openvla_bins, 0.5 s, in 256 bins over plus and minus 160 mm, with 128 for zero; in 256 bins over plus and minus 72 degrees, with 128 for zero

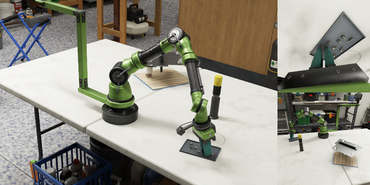R 268 231 1488, 21 84 50, -36 -41 84, 13. Camera 1618, 3 -90 -43

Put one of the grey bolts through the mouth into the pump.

128 118 124 128 128 128 0
